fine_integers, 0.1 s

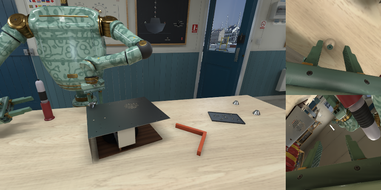R 394 -117 126, -20 97 15, -85 -25 47, 52. L 287 145 61, 4 4 -100, 48 -88 -1, 46. Base. Camera 1002 308 364, -93 13 -35, 15 99 -1
39403,-11720,12615,-10198,13784,18067,5238,28729,14477,6079,-30166,-7755,-749,4586,0,0,0

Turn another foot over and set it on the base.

39409,-11728,12604,-10201,13769,18074,5238,27261,14378,4446,-30472,-7550,-5,4586,-1,0,0
